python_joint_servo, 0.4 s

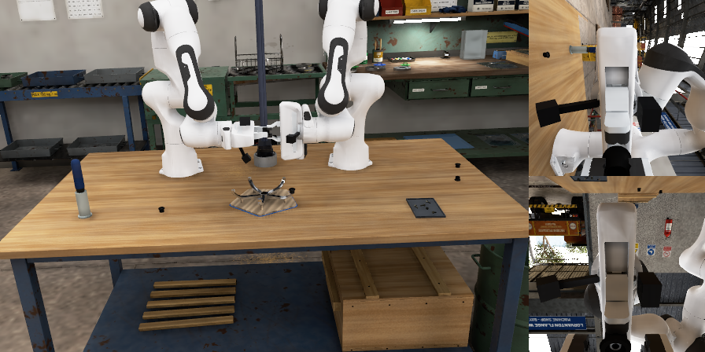R joints -13 4 39 150 113 76 24, 409 0 1020, 0 100 0, -100 0 0, 42. L joints 17 2 5 152 110 80 -65, 409 22 1020, 0 -100 0, 0 0 100, 16. Camera 2078 5 1493, -93 -1 -36, 1 100 -4
right.servo_j([-0.227, 0.072, 0.683, 2.615, 1.969, 1.330, 0.411])
right.gripper.move(0.042)
left.servo_j([0.303, 0.036, 0.093, 2.645, 1.925, 1.398, -1.141])
left.gripper.move(0.016)

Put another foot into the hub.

right.servo_j([-0.227, 0.077, 0.681, 2.612, 1.959, 1.332, 0.412])
right.gripper.move(0.002)
left.gripper.move(0.000)
